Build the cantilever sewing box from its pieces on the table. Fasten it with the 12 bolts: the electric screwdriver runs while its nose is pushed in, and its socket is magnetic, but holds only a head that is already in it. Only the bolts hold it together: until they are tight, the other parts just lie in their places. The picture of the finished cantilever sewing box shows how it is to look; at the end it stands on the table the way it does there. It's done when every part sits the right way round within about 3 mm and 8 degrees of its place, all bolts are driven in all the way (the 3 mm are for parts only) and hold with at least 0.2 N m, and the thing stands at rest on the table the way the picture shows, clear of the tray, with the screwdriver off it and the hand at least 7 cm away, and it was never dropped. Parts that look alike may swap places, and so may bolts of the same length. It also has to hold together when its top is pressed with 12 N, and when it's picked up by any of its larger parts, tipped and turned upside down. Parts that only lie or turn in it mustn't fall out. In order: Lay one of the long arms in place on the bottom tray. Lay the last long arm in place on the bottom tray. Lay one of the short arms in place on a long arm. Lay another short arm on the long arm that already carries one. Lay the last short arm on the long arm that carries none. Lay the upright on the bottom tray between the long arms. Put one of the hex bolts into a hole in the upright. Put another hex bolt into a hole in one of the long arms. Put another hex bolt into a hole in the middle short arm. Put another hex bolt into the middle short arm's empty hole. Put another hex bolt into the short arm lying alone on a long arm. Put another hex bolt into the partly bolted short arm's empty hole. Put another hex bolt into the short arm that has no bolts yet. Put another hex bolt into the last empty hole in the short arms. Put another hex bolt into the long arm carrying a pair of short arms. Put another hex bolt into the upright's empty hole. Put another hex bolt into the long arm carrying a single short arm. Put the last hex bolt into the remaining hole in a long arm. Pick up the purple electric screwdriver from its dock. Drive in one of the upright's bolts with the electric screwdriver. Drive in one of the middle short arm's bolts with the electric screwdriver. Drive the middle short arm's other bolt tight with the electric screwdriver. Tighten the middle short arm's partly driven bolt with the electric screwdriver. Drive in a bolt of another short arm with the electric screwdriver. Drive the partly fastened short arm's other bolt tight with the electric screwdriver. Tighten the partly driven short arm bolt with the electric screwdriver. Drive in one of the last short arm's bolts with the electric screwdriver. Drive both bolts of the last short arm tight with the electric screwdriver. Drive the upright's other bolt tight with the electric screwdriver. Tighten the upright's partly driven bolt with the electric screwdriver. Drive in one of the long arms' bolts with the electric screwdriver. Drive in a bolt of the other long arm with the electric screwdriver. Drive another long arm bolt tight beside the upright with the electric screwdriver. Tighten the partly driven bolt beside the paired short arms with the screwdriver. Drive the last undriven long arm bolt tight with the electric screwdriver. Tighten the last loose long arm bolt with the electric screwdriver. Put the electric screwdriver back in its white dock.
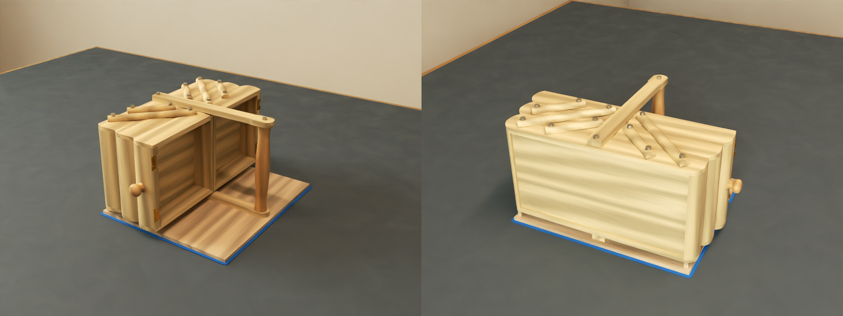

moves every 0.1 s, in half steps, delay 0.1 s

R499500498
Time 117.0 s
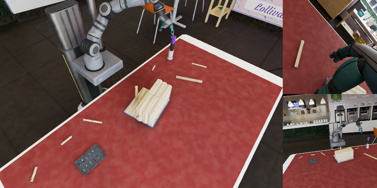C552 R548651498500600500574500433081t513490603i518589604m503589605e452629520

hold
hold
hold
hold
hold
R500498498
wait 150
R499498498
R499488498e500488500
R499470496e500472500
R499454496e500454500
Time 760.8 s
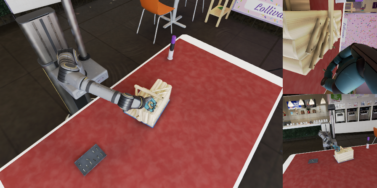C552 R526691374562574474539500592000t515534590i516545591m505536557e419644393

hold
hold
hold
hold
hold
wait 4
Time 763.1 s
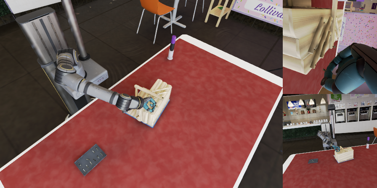C552 R526692374568568471539500592000t515534590i516545591m505536557e415645391

R498504501493500484500
R498502501494498482500
R500504502492498482500
R500502502492500482500
R500504502492500484500
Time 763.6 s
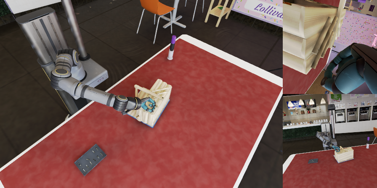C552 R527692375577556469538500592000t515534590i516545591m505536557e409649388

R497504503494500482500
R498504501494500482500
R497504503494500482500
R498504501492500482500
R499506504492500482500
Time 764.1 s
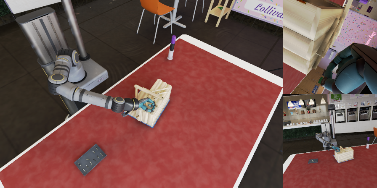C552 R527693375583543466538500592000t515534590i516545591m505536557e404655386

R500512502495500486500
R500516502e493536496
R498514500499500498500
hold
hold
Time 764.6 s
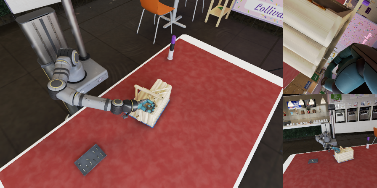C552 R527695376587534464538500592000t515534590i516545591m505536557e401664385

R500500500
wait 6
R500498500
hold
hold
R500498498
hold
hold
hold
hold
R500500500
R500504500
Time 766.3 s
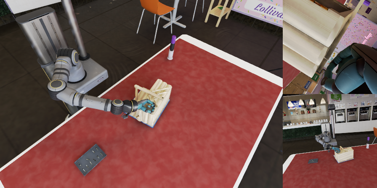C552 R527695375587534464538500592000t515534590i516545591m505536557e401664385

hold
hold
hold
hold
hold
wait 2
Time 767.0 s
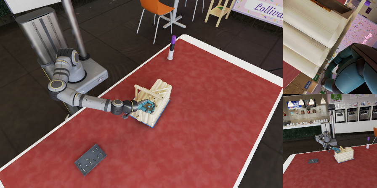C552 R527696376587534464538500592000t515534590i516545591m505536557e402664385

hold
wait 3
R500502500
R500504500
hold
hold
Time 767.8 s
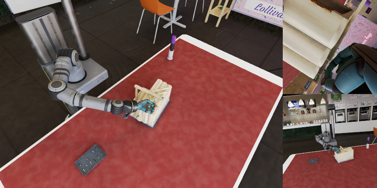C552 R527696376587534464538500592000t515534590i516545591m505536557e402665385

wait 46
Ri500499500
Rt500499500i500501500
Rt500498500i500502500
Rt500497500i500503500
Rt500496500i499504500m500500502
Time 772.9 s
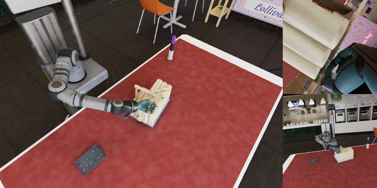C552 R527696376587534464538500592000t515534590i516546591m505536557e402665385

Rt500496500
Rt500497501m500501503
Ri500501501m500500502
Rm500500502
Ri500501500m500500502
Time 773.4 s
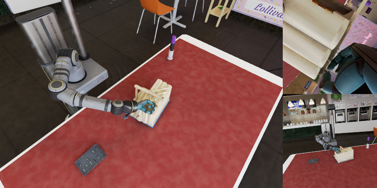C552 R527696376587534464538500592002t515529591i515550592m505536561e402665385

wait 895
R493494503
R482486508
R475466510
R475446510
R470442497506498518500
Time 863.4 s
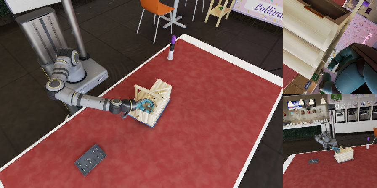C552 R524694377587534464538500592003t515529591i515551591m505537562e399663385

R459454480515498541500t500499500
R448472467524508557500
R441488461528524562500
R441500461531542559500
R445508462531556551500
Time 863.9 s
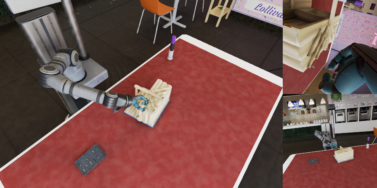C552 R514686373571562466543501590003t515528591i515551591m505537562e399641389

R451512464531564544500
R453516464532568538500
R455516463533570533500
R453520462537572527500
R453522462538574521500
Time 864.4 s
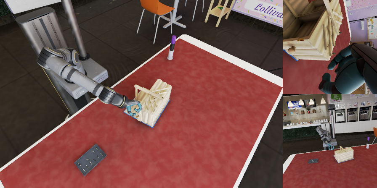C552 R501690364527589462580502560003t515528591i515551591m505537562e403624400

R451524464538574515500
R451524464537576511500
R449524463537576507500
R449526463536576502500
R447528463535576498500
